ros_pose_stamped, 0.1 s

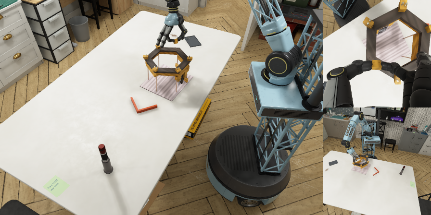R 614 -314 258, -13 29 -95, 85 52 4, 16, tips 0 -22 157, 30 111 168, 0 17 159, -30 111 168. Base. Camera 569 1095 1154, 6 -68 -73, -100 -10 0
pose: {position: {x: 0.6141, y: -0.3138, z: 0.2577}, orientation: {x: -0.480, y: -0.863, z: -0.096, w: 0.127}}
gripper: {position: 0.0164}
thumb: {thumb_x: 0.0000, thumb_y: -0.0225, thumb_z: 0.1574}
index: {index_x: 0.0303, index_y: 0.1106, index_z: 0.1681}
middle: {middle_x: 0.0000, middle_y: 0.0173, middle_z: 0.1594}
ring: {ring_x: -0.0303, ring_y: 0.1105, ring_z: 0.1678}
base: {forward: 0.0000, left: 0.0000, turn_left: 0.000}

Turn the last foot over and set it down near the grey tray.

pose: {position: {x: 0.6137, y: -0.3162, z: 0.2740}, orientation: {x: -0.546, y: -0.798, z: -0.159, w: 0.198}}
gripper: {position: 0.0125}
thumb: {thumb_x: 0.0000, thumb_y: -0.0215, thumb_z: 0.1575}
middle: {middle_x: 0.0000, middle_y: 0.0149, middle_z: 0.1584}
ring: {ring_x: -0.0303, ring_y: 0.1111, ring_z: 0.1672}
